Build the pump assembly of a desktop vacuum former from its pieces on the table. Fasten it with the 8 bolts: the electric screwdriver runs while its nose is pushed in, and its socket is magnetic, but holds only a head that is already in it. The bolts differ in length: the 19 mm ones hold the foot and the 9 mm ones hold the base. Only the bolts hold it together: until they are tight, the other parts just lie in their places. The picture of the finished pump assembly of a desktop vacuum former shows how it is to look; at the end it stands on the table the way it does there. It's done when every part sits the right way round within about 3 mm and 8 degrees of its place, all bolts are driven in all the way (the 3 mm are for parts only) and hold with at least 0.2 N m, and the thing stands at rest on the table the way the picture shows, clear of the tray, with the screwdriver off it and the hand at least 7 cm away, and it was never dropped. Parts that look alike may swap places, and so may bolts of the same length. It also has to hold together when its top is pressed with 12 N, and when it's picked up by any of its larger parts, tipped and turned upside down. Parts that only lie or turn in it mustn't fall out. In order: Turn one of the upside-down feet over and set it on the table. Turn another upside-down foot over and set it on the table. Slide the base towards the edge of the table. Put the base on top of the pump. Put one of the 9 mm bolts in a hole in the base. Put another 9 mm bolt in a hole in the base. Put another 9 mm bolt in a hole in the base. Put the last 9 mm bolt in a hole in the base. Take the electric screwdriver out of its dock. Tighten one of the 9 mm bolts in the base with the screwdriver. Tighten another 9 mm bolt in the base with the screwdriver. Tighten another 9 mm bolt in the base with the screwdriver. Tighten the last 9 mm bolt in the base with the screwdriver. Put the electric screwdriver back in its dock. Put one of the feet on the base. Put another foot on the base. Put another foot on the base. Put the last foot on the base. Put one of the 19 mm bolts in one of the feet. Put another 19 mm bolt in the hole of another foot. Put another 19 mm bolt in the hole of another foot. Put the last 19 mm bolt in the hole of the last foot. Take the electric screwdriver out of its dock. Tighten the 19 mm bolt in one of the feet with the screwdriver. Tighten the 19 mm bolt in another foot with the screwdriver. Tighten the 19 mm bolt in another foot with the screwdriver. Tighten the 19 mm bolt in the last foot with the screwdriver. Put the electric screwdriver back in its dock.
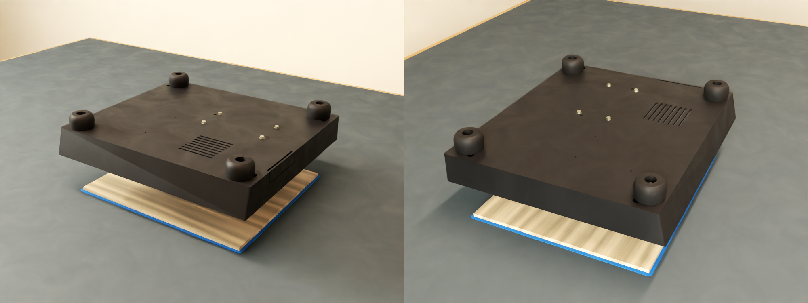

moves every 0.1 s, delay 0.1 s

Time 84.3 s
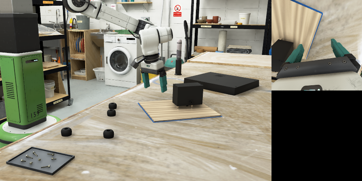C515 R523577556516598514431500573094e514514632

B516551500
B517556500
B519560500
B520563500
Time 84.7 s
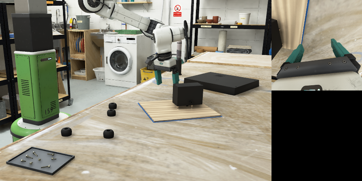C515 R541577574516598514431500573094e531514651

B521566500
B521567500
B521566500
B521565500
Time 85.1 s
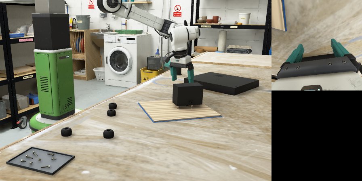C515 R562577595515598514431500573094e553514672

B520564500
B519561500
B518557500
B517552500
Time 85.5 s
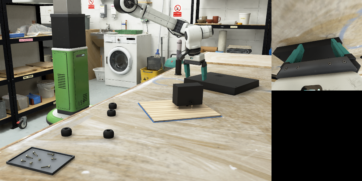C515 R582577616515598514431500573094e573514693

B515547500
B513541500
B511534500
B508527500
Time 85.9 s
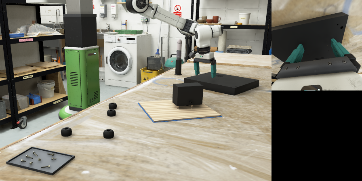C515 R597577631515598514431500573094e586514706

B506519500
B504511500
hold
hold
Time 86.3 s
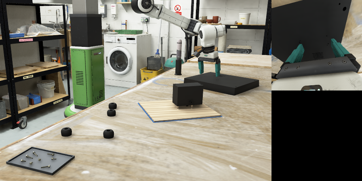C515 R602577636515598514431500573094e590514710

hold
hold
hold
hold
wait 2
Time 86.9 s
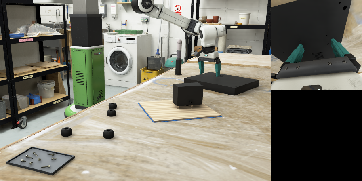C515 R602577636515598514431500573094e590514710

hold
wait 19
R505498500498500502500
R512497501495501505500
R525495503492501509500
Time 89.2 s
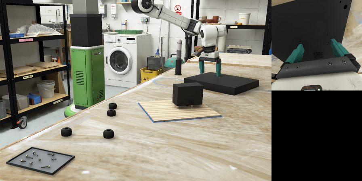C515 R604576636514598512431500573094e590514711

R536494505490500511500
R545493506490500511500
R549495506491500510500e502496500
R552496507493500507500
